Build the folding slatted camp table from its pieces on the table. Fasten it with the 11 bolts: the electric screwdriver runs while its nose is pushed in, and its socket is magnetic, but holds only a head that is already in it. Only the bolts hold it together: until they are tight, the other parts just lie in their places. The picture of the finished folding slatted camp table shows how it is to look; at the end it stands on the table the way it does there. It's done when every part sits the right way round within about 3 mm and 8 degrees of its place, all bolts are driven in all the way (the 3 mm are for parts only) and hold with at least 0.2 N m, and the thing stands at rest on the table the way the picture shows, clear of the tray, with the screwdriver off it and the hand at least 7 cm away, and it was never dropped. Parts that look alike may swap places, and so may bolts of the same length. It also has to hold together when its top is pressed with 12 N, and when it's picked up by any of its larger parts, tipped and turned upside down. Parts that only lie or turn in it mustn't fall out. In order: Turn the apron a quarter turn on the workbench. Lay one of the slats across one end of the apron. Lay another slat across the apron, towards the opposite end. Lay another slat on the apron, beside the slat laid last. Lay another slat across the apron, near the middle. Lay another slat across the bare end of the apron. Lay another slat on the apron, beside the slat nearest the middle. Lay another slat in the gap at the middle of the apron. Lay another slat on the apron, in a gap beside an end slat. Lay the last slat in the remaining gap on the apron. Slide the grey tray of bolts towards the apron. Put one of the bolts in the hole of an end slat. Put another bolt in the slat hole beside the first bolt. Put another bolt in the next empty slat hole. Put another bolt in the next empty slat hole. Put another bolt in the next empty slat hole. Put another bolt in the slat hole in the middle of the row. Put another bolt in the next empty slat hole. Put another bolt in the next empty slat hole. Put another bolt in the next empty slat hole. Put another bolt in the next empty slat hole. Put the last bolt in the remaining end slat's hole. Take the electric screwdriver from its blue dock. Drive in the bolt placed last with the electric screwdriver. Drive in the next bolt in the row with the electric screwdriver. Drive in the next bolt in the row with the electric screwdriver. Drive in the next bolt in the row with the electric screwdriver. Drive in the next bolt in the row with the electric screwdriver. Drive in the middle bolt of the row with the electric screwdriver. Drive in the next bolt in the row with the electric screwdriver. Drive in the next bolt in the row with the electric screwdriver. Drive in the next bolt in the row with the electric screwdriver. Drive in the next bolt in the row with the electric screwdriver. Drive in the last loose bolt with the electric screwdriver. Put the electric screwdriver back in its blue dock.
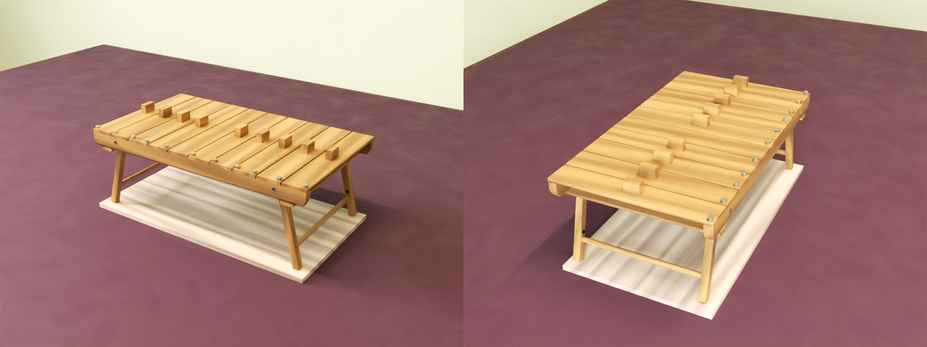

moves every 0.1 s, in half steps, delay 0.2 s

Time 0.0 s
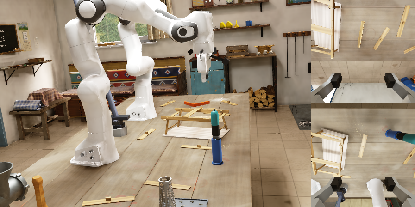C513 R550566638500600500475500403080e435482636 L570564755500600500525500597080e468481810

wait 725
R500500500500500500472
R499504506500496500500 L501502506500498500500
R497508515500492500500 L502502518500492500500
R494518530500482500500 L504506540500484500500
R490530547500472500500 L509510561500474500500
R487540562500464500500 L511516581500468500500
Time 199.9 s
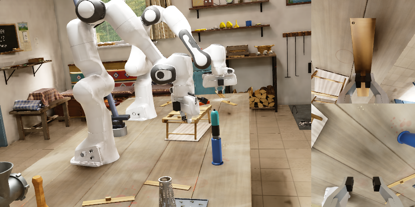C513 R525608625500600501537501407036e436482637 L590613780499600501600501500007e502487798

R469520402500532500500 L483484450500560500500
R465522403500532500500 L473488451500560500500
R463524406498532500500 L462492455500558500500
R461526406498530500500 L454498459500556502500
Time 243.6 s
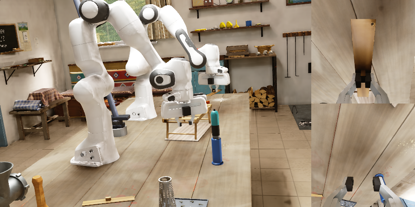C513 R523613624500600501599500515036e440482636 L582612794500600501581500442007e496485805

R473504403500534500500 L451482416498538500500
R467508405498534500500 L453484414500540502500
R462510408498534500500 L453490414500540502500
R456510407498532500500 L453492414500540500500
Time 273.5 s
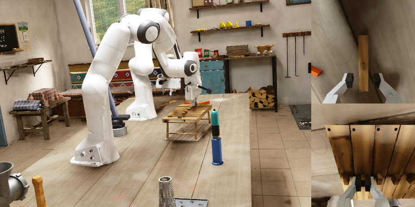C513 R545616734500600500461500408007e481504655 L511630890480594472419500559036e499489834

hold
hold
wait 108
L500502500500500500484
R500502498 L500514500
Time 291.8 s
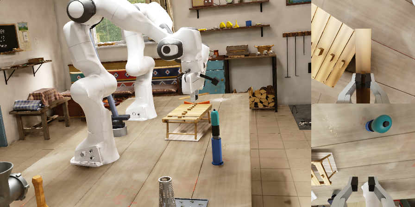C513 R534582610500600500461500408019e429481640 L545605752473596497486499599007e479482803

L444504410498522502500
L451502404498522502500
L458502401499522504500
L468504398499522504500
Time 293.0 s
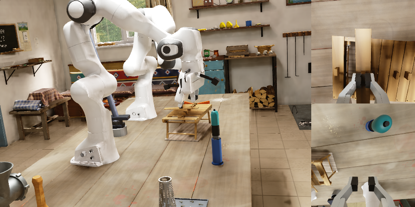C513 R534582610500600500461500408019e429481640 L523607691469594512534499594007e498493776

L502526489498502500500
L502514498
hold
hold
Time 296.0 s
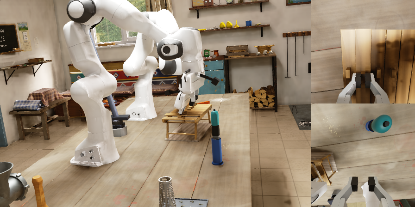C513 R534582610500600500461500408019e429481640 L523613684469594513539500592007e502498770

L498508502
L500508502
L500506500
L500508500
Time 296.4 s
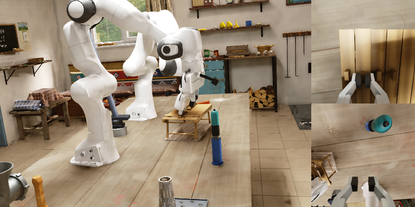C513 R534582610500600500461500408019e429481640 L523614684467594513539501592007e503498770

L500508500
L500506500
hold
hold
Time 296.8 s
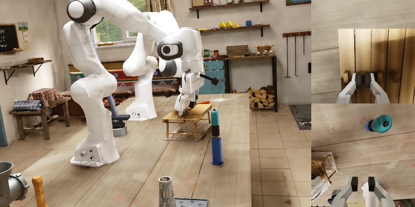C513 R534582610500600500461500408019e429481640 L523615684468594512539501592007e503499769

hold
hold
hold
hold
hold
hold
hold
hold
hold
hold
hold
hold
hold
hold
hold
hold
hold
hold
hold
hold
hold
hold
hold
hold
hold
hold
hold
hold
hold
hold
hold
hold
hold
hold
L500502502
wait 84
L500498500500500500514
L500498500500500500512
hold
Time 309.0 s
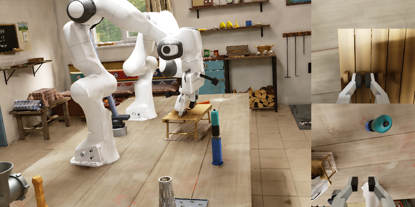C513 R534582610500600500461500408019e429481640 L523616684467594513539501592007e503499769

hold
hold
hold
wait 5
R498500500500500500493
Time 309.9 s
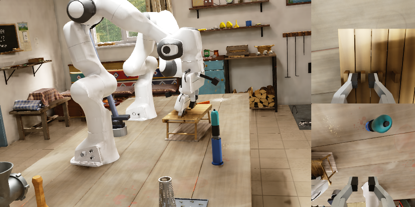C513 R534582610500600500461500408019e429481640 L523615684467594513539501592019e503499769

R496504493 L500490502
R496510480 L502478502500502500500
R491520459500498500500 L508466510498506498500
R485530442 L515462521494510499540
R482538424500498500500 L529470541486518501540
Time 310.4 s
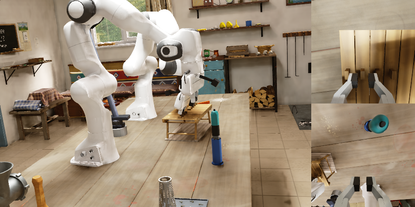C513 R533583608500600500461500408012e430481640 L523612685468594513540501592019e503498770

R480542416500496500500 L543486556482526500540
R477544413 L552498569479530498537
R477546413500498500500 L552500571477532499500
R477546413498498500500 L554500572477532499500
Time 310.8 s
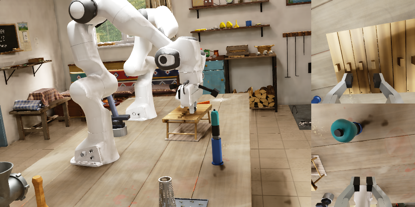C513 R530591591500600501463500407012e435482635 L530608694470595507554511584044e499493777

R479544412498496498500 L555502574477532497500
R479544412498496498500 L555502574478534494500
R479546410 L555500574478534494500
R479546412500498500500 L554500572478532492500
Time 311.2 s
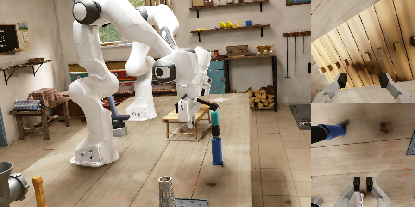C513 R525601573500600500466500406012e442483627 L541608710472596497572523565059e497489786

R480544414500496500500 L553502575478532492500
R480544414 L553502575480534492500
R479544412498498498500 L555502574480534492500
R477544411498498498500 L554500572479532490500
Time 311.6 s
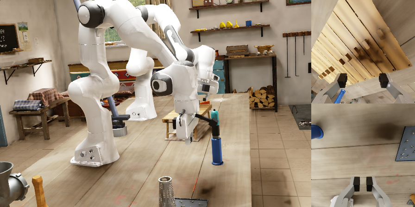C513 R521609557499600501468501405012e450487616 L551608723474596489586528544059e495486792

R477546411498496498500 L554500572479532488500
R479544412 L554498572479532488500
R481544414500498500500 L554500572481532488500
R484540426500498500500 L555500574481532488500
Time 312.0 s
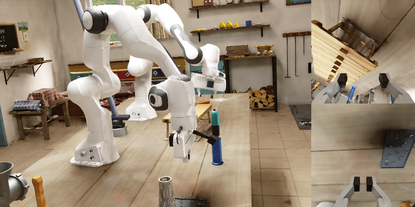C513 R516620536500600501471500404012e457493605 L564608740478595479596525513059e495485796

R485540440 L553502575481532486500
R492532465498498498500 L555500574481532486500
R497528484 L554500572481532486500
R502516498 L552500569483530485500
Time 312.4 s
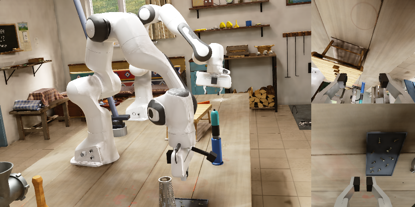C513 R513628522500600501472501404012e461500594 L575608756481594470598516486059e497486800

L544500562484526485500
L532500544490518490500
L520500528492510493500
L511500512
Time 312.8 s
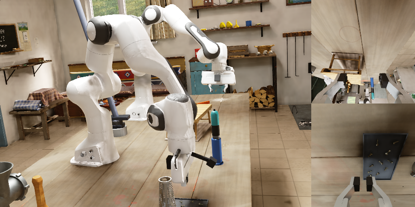C513 R513631521500600500473500404012e462503592 L584608768483591463594504466059e502487803

hold
hold
hold
hold
hold
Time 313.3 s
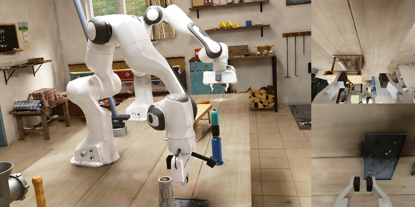C513 R513631521500600500473500404012e463503592 L587608772484591461592500461059e504488804

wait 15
R500504500
R500512498
R500528498
R500546498
R498556500
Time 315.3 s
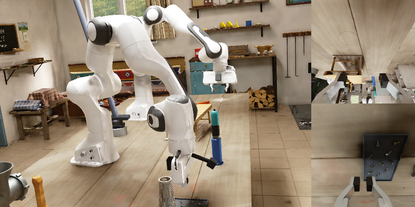C513 R513632521500600500473500404012e463503591 L587608772484591461592500461059e504488804

R498546500
R500528500
R502514500
R500508500
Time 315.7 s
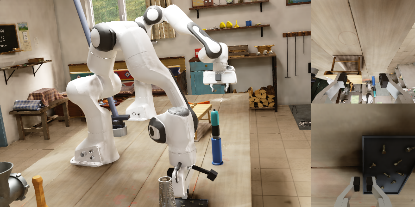C513 R512643521500600500472500404012e466509587 L587608772484591461592500461059e504488804

R502504500
R500504500
R500504500
hold
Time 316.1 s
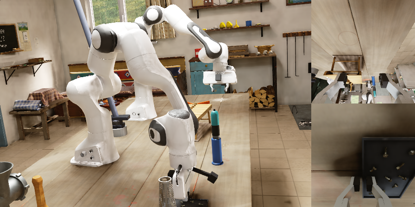C513 R513644520500600500472500404012e467510586 L587608772484591461592500461059e504488804

hold
R500500500500500500497
hold
hold
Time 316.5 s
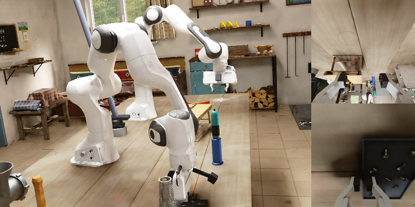C513 R513645520500600500472500404012e467511586 L587608772484591461592500461059e504488804

R500500500500500500497
hold
hold
hold
